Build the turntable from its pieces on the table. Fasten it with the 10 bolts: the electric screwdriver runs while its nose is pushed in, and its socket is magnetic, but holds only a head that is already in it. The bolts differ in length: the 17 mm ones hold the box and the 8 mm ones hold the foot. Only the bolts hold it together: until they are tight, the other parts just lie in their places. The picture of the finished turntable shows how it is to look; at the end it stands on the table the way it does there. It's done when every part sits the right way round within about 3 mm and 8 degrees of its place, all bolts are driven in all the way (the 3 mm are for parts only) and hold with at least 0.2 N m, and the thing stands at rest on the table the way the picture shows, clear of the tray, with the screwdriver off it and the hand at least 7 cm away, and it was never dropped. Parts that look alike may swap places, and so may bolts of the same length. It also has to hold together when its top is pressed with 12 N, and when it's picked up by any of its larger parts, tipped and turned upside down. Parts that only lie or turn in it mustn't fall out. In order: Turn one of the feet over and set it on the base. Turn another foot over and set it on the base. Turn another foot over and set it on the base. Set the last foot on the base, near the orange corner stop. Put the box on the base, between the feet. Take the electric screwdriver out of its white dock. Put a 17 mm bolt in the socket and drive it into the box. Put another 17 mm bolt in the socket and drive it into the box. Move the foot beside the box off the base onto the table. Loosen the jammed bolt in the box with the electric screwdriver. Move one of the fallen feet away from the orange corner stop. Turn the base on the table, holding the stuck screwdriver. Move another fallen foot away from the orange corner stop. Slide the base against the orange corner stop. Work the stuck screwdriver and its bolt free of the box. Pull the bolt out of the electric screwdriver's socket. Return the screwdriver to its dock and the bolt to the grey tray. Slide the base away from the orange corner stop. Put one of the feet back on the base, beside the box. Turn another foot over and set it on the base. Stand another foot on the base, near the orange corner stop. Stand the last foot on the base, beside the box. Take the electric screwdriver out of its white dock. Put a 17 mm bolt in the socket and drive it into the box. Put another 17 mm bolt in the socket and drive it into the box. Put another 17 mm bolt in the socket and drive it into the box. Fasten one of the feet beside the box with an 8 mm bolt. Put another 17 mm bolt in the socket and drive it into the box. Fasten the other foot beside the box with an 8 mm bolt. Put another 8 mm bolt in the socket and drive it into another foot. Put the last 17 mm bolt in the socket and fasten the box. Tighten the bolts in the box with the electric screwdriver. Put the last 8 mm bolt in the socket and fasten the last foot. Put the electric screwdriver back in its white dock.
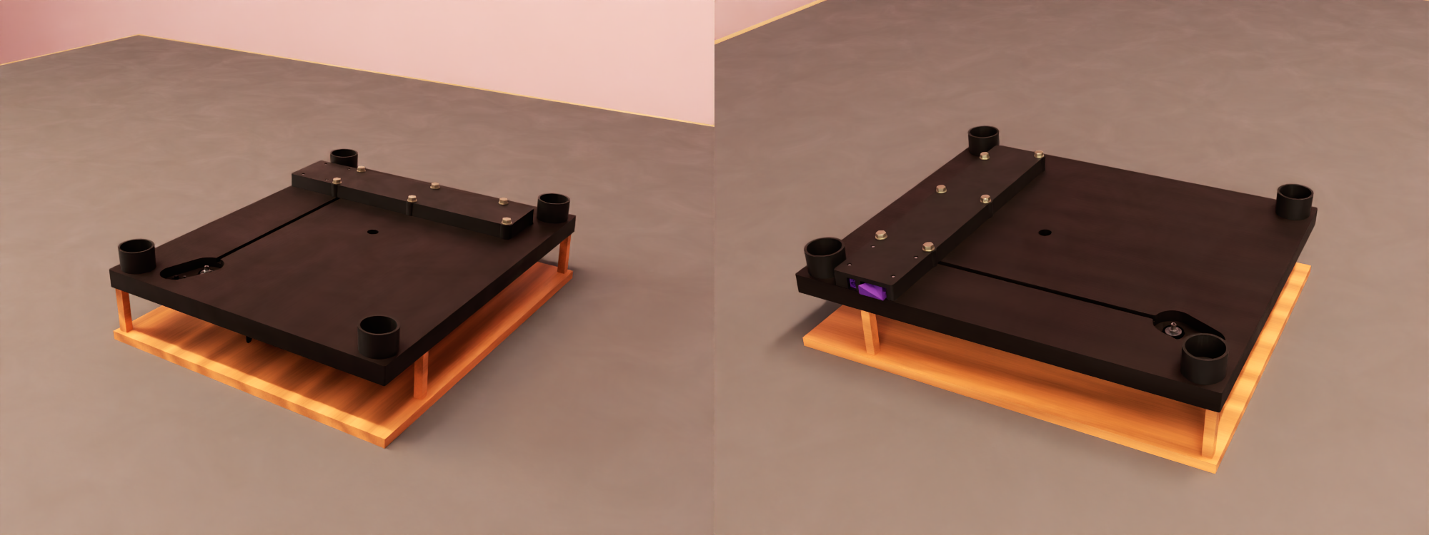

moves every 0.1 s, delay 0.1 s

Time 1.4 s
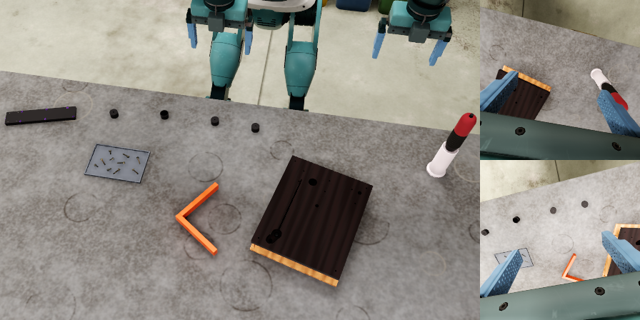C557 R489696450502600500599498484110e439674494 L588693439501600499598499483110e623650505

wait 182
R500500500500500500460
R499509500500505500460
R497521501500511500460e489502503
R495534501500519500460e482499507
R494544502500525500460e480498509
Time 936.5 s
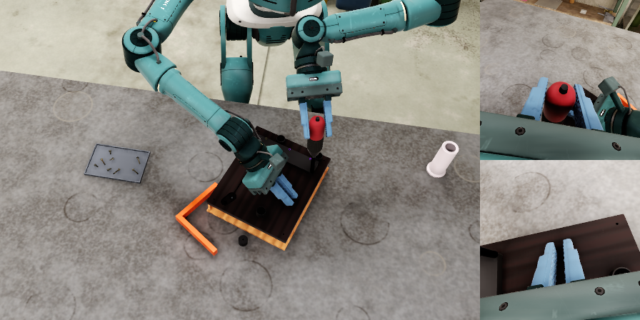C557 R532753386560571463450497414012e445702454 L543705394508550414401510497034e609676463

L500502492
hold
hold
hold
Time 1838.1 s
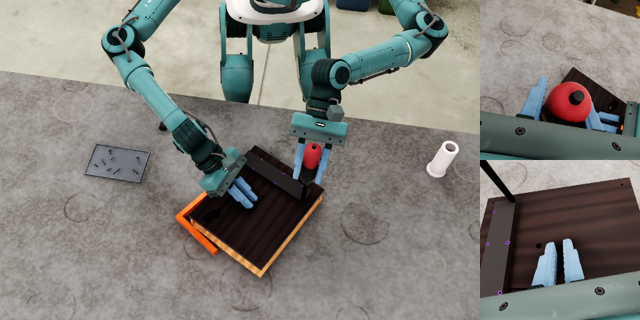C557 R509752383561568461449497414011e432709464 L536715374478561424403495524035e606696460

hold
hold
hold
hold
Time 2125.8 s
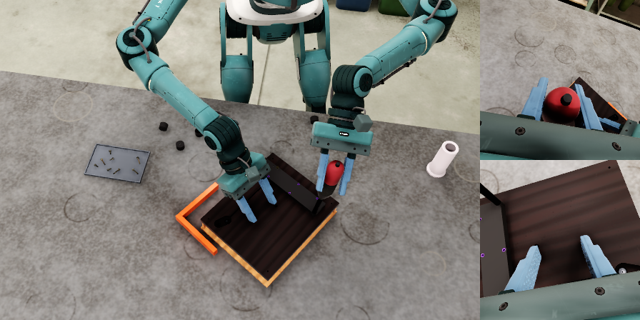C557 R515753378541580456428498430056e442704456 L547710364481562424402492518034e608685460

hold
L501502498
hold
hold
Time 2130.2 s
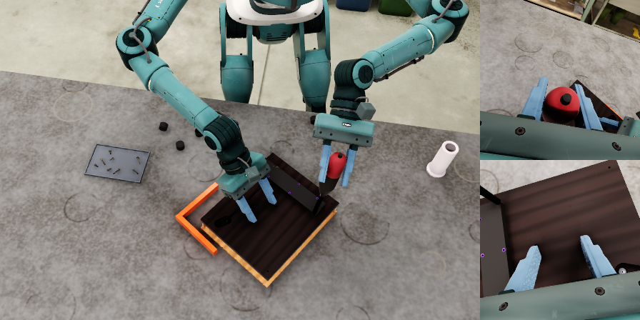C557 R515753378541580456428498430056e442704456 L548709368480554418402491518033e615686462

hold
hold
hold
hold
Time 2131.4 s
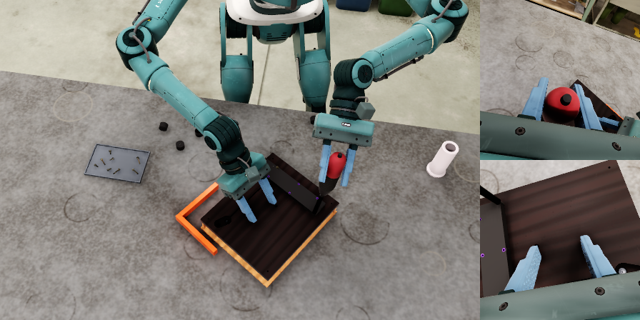C557 R515753378541580456428498430056e442704456 L548709368480554418402491518034e615686462

hold
L500503500
L499503502500500497500
L498502504499500497500
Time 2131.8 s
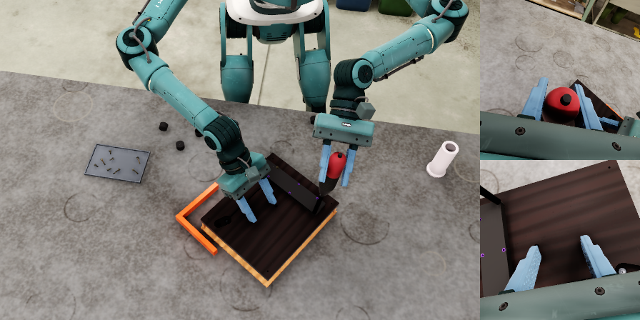C557 R515753378541580456428498430056e442704456 L548709369480554418402492518034e615686462

L497502504499500497500
L496502504499500497500
L495503504500500497500
L495503502500500498500
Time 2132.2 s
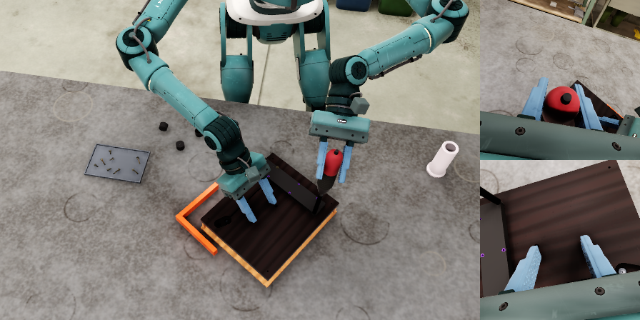C557 R515753378541580456428498430056e442704456 L547709371483551416402496518034e615686462

L497503501
L497503501
L496503501501500499500
hold
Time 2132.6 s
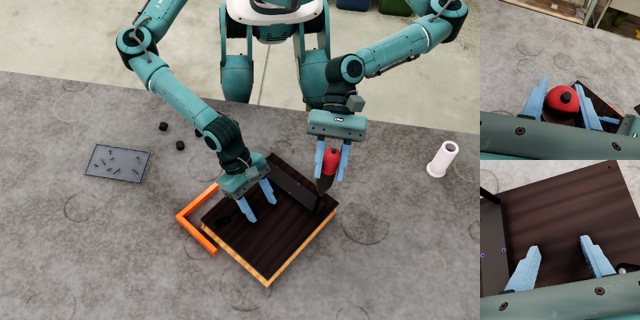C557 R515753378541580456428498430056e442704456 L546708371483550415402497518034e614686462

L497503501501500499500
L497503500
L497503500
L497503500501501500500
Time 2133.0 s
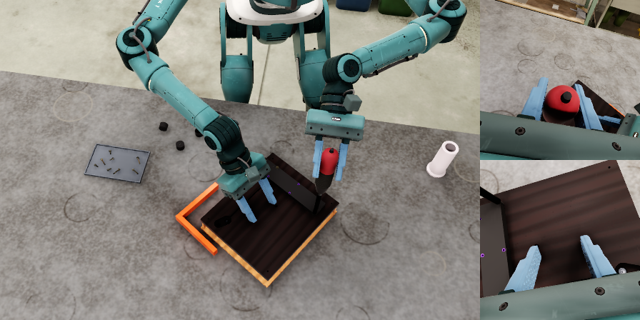C557 R515753378541580456428498430056e442704456 L545708371485551415402499517034e613686462

hold
L497503500
hold
L497504500502500500500
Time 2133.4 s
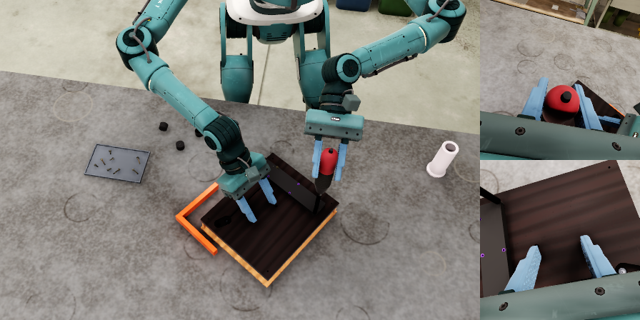C557 R515753378541580456428498430056e442704456 L545708371484550415402500518034e613686462

L497503500
hold
hold
hold
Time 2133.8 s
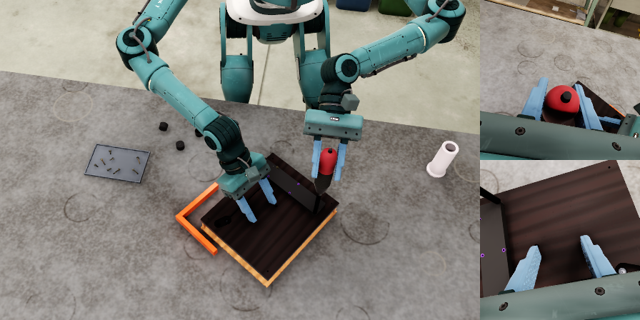C557 R515753378541580456428498430056e442704456 L545708371485550415402500518034e613686462

hold
hold
L498503500
hold
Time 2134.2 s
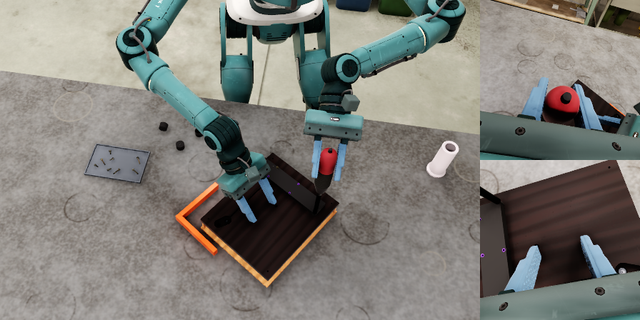C557 R515753378541580456428498430056e442704456 L545708371485551415402500518034e613686462

hold
hold
L498504500
L498503501
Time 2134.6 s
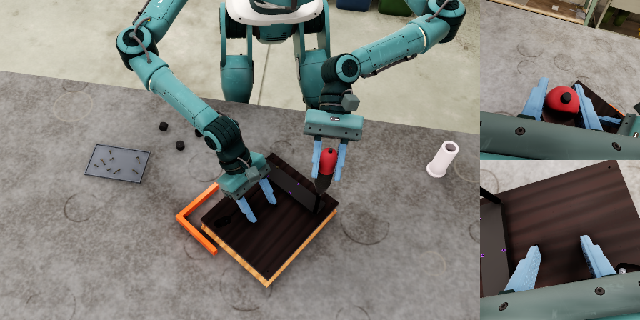C557 R515753378541580456428498430056e442704456 L545708371484550415402500518033e613686462

hold
hold
hold
hold
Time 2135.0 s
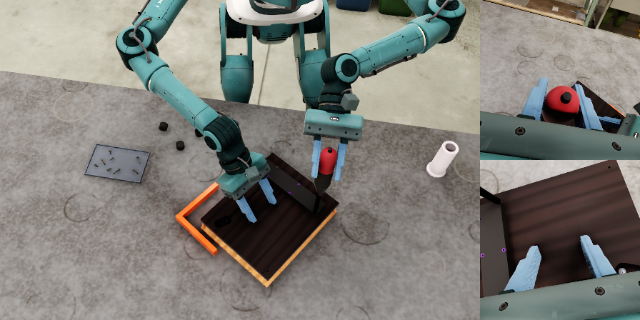C557 R515753378541580456428498430056e442704456 L545708371485550415402500518034e613686462

hold
L498503500
hold
L497503500502500500500
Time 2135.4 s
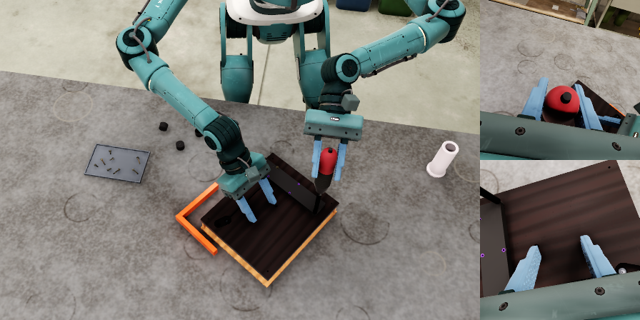C557 R515753378541580456428498430056e442704456 L545708371485550415402500518034e613686462

L495503500502500499500
L494503499502500498500
L493503499502500498500
L492502499502500498500
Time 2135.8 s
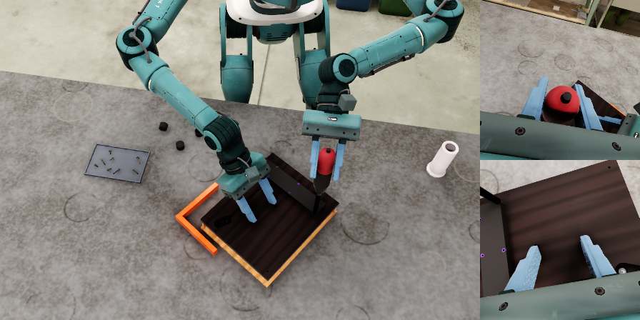C557 R515753378541580456428498430056e442704456 L544708371486551415402503517034e611685461

L491502499502500498500
L492502500
L494502500502501500500
L494503499
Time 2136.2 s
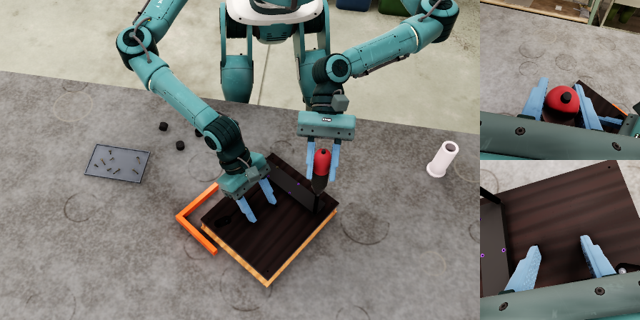C557 R515753378541580456428498430056e442704456 L542708370488551415402506517033e608685461

L494502499502500500500
hold
L495502500
L495502499
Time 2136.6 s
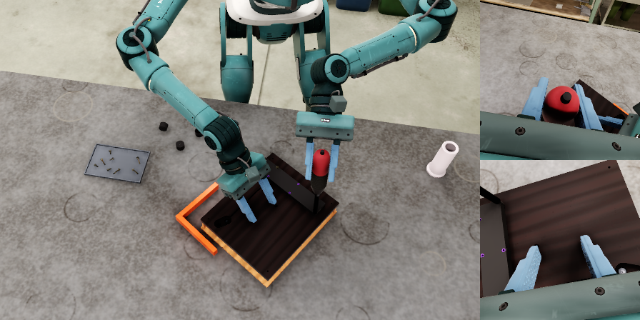C557 R515753378541580456428498430056e442704456 L542708370489552415402507517033e607684460

L495503499502500501500
L494502499501500500500
hold
L496503499
